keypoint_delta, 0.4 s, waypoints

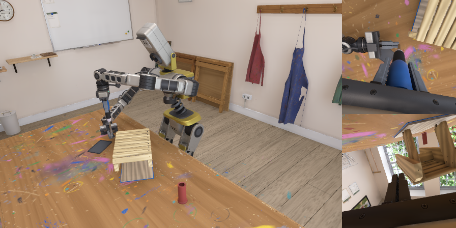R -422 759 1350, 35 6 -94, 94 0 35, 2. L -412 565 1341, 0 100 0, 13 0 -99, 36. Base. Camera 868, -3 42 91, 100 6 0

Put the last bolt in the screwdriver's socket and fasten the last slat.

R500500500497500498505500501 L498500500498500511501500491 B500500500
